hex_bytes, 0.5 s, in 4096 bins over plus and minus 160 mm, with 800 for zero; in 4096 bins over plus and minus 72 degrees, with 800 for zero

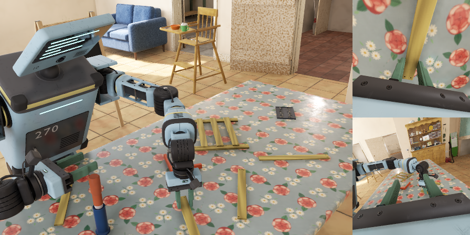R -256 481 770, 71 0 70, 70 0 -71, 58. L -2 760 932, 1 100 -1, -98 1 -19, 30. Base. Camera 810, -2 43 90, 100 4 0

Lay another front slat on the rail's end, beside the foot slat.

80080080080080080079447F4CF7D08038014D7FF0800800800
